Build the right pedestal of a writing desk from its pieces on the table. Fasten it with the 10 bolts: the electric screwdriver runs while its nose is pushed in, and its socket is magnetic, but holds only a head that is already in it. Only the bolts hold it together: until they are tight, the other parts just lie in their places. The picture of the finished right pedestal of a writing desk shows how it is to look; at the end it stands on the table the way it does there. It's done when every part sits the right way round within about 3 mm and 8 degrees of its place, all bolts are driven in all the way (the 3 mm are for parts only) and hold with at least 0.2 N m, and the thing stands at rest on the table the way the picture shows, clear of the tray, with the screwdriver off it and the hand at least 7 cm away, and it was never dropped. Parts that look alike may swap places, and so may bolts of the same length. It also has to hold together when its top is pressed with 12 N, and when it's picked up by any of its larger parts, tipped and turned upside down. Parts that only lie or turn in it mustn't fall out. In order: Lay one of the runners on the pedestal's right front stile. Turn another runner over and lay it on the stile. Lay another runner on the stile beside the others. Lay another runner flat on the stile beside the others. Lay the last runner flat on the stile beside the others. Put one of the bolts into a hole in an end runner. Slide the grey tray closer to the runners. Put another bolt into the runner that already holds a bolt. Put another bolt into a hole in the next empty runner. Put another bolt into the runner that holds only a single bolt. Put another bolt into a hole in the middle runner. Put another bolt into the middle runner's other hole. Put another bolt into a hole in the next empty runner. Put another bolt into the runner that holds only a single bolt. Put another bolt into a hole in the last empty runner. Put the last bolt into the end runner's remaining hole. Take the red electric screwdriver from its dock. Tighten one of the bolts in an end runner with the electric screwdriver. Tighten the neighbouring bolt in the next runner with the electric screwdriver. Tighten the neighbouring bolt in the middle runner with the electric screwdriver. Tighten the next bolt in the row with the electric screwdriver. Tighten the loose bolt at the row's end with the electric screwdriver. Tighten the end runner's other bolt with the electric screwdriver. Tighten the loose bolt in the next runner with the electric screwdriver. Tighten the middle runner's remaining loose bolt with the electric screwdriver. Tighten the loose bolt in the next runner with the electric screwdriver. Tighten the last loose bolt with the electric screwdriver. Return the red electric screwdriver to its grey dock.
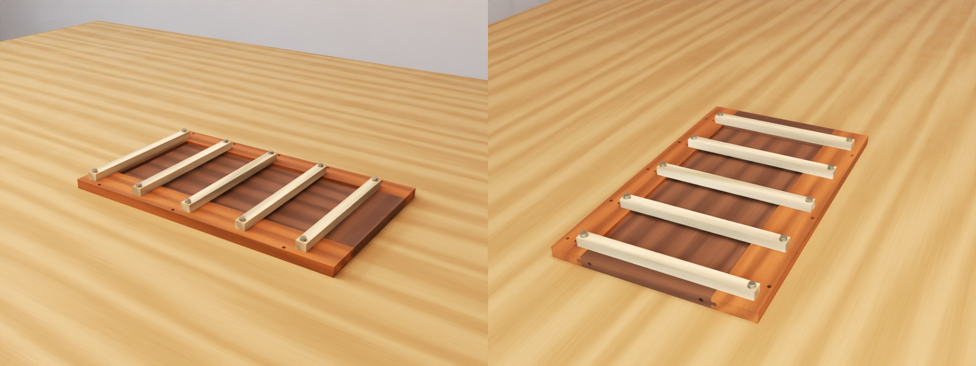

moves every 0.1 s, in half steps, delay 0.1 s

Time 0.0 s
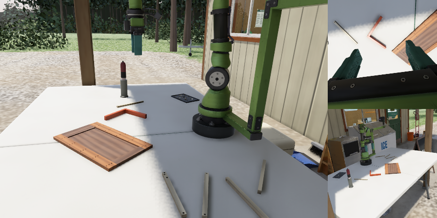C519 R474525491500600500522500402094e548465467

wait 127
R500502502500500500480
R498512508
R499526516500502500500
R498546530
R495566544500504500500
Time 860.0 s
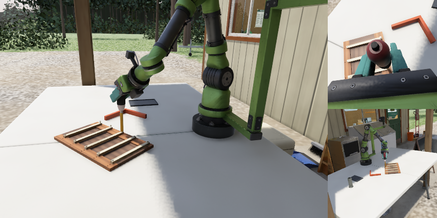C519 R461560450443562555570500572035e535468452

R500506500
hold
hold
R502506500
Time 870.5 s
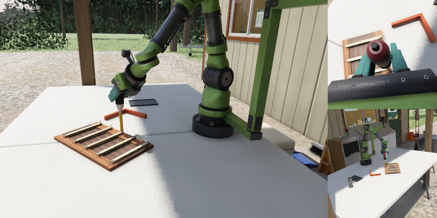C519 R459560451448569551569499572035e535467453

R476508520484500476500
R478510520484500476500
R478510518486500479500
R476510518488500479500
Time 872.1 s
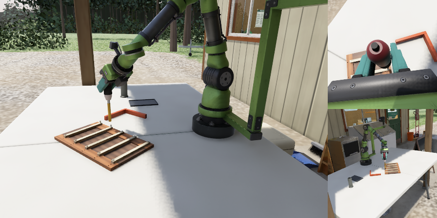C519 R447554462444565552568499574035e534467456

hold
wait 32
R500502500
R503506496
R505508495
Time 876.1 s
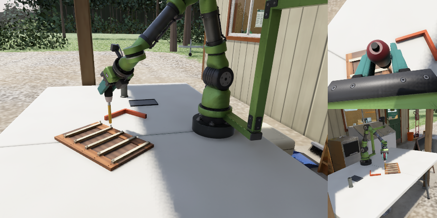C519 R448556461444565552568499574035e533468455

R500506500
R500506500
R500504500
R500506500
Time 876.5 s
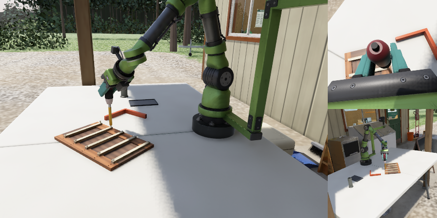C519 R448558460444565552568499574035e532468454

R500504500
R500504500
R500506500
hold
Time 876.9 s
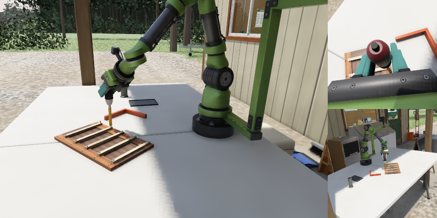C519 R448558460444565552568499574035e532468454

hold
R502506500
hold
R500506500
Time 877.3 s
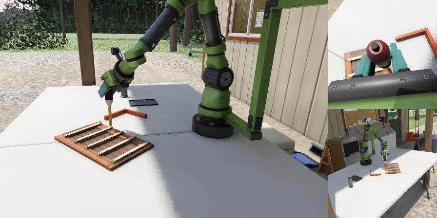C519 R448559460444565552568499574035e531468454

R500506500500500500500
hold
hold
hold
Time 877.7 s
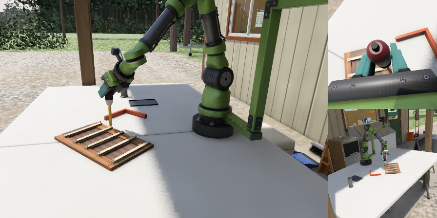C519 R448559460444565552568499574035e531468454

hold
hold
R500506500
hold
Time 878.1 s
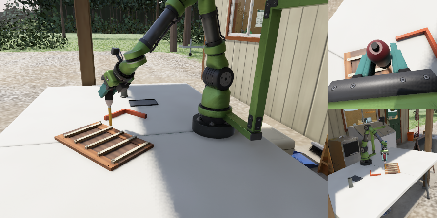C519 R448559460444565552568499574035e531468454

hold
R500506500
hold
hold
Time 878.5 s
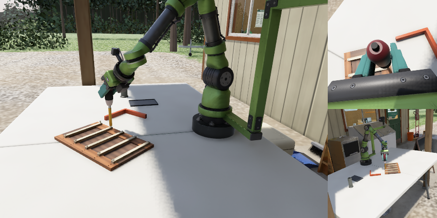C519 R448559460444565552568499574035e531468454

hold
R500506502
hold
R500506500
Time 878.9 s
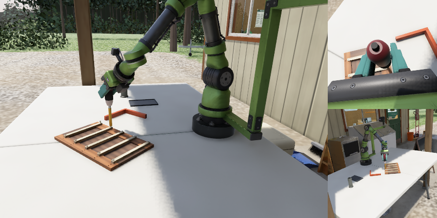C519 R448559460444565552568499574035e531468454

R500506500
hold
hold
hold
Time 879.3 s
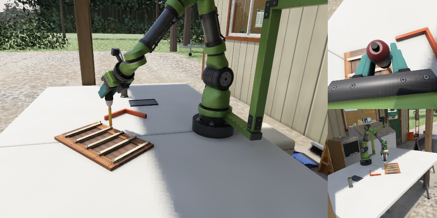C519 R448559460444565552568499574035e531468454

R500506500
hold
hold
R500506500
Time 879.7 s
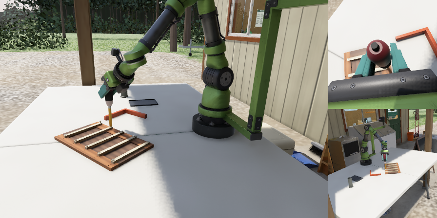C519 R448559460444565552568499574035e531468454

hold
hold
R500506500
hold
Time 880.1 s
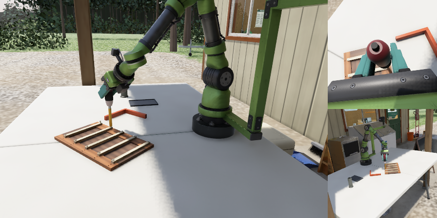C519 R448560460444565552568499574035e531469454

hold
R500506502
hold
R500506500
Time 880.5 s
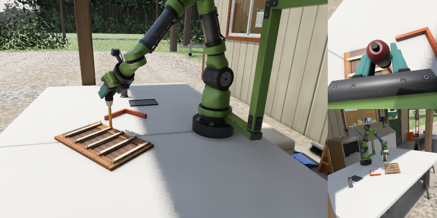C519 R448560460444565552568499574035e531469454

R500506500
hold
hold
R500506500
